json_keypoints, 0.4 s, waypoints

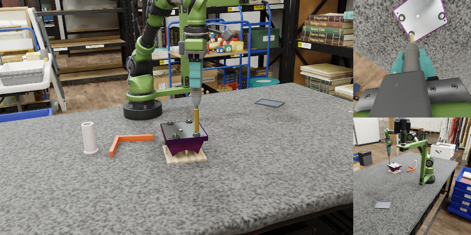R 504 51 247, -1 -2 -100, -86 51 0, 31. Camera 1345 -289 467, -89 29 -34, 33 94 -4
{"arm": {"points": [505.7, 53.6, 367.0, 526.3, 38.1, 247.1, 482.2, 63.9, 247.0]}}

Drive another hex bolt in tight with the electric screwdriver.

{"arm": {"points": [505.7, 53.6, 363.4, 512.7, 46.2, 243.5, 495.4, 56.3, 243.5]}}
